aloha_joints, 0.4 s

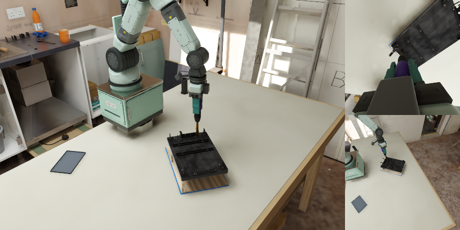R joints -1 25 9 122 -7 33 -8, 391 27 219, 1 0 -100, 39 -92 1, 34. Camera 1074 -875 838, -59 64 -50, 75 66 -3
[-0.009, 0.442, 0.163, 2.138, -0.129, 0.568, -0.133, 0.36]

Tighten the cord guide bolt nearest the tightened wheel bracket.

[-0.012, 0.448, 0.160, 2.144, -0.131, 0.554, -0.128, 0.00]
